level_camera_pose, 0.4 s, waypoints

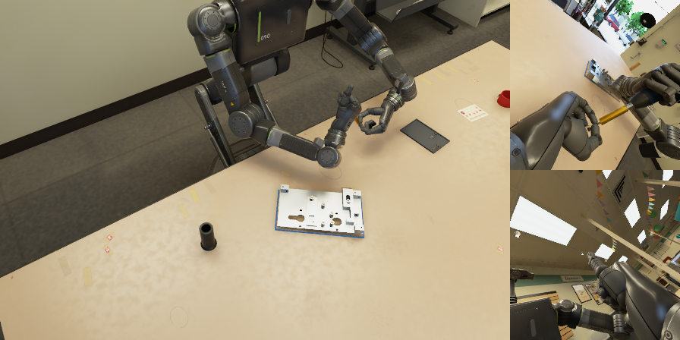R 261 800 1002, -23 -39 89, 80 -60 -6, 0, tips 67 94 79, 22 36 73, 5 31 69, -11 27 64, -28 39 74. L 349 969 1008, -97 24 -7, -14 -28 95, 0, tips 17 -38 107, 19 -52 108, 7 -43 69, -10 -41 62, -21 -40 56. Base. Camera 1057, 0 77 64, 100 0 0
R565700500477461589580440494000t500500500i500500500m500500500r500500500l500500500 L587742502403524493486472595000t500500500i500500500m500500500r500500500l500500500 B500500500

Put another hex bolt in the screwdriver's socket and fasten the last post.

R565700501477461589580440494000t498501501i499501496m500502493r500502495l500500497 L587741502404527499491469595000t501499500i500503498r500500499
